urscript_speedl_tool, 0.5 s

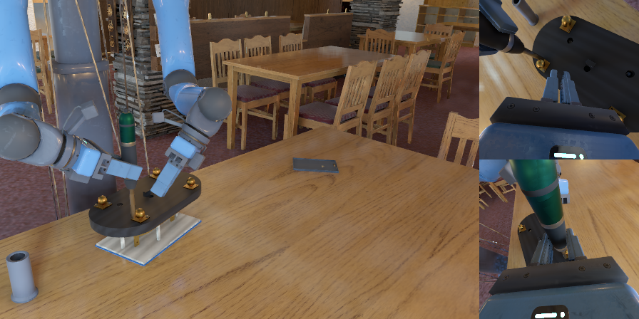R -208 355 794, 68 48 55, 63 1 -78, 30. L -161 430 856, -51 79 -32, 5 41 91, 11. Base. Camera 573, 1 38 92, 100 -3 0

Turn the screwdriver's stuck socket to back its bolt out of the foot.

speedl(in_tool([0.000, 0.000, 0.000, 0.00, 0.00, 0.00]), a=5) # right
rq_move(255) # right
speedl(in_tool([-0.002, -0.034, -0.009, 0.24, 0.53, -0.68]), a=5) # left
rq_move(199) # left
set_base([0.000, 0.000, 0.000])
